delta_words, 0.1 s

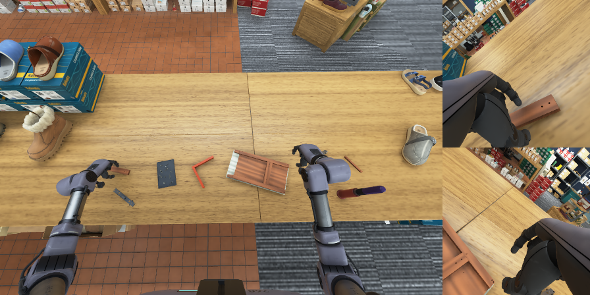R 350 714 224, -1 100 0, 0 0 100, 26, tips 15 18 124, 23 75 126, 5 44 74, -11 40 66, -27 38 59. L -574 850 197, 0 100 0, -5 0 -100, 26, tips 15 -19 124, 23 -75 126, 5 -44 74, -11 -40 66, -27 -38 59. Base. Head 0 69. Camera 1645, 0 93 36, 100 0 0

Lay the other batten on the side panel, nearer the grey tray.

R right 0 close 1t500501500i499500500m500500499r500500500 L right 2 down 10 away 9 open 1t500500500i500501500m500500499r500500500l500500500
